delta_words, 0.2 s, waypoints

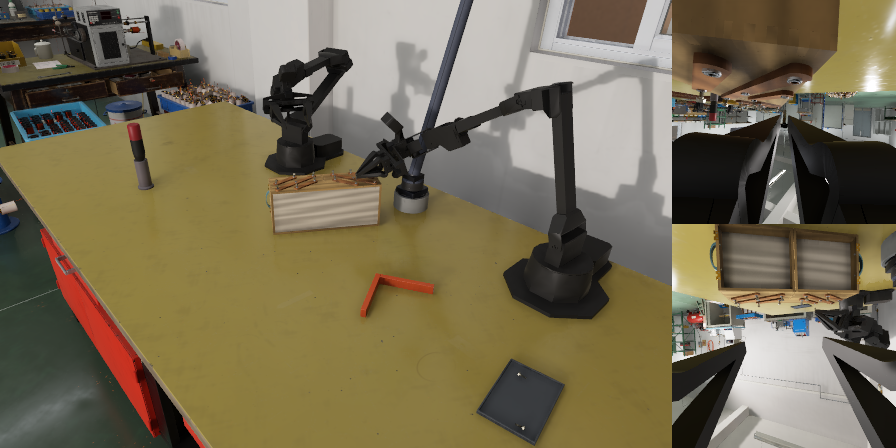R -108 442 1325, 32 32 -89, 94 2 35, 66. L 65 507 1130, -90 38 -22, 24 1 -97, 6. Camera 664, 0 50 86, 100 -1 0

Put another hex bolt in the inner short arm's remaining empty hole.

R right 0 L down 5 near 1 tipaway 0 close 6
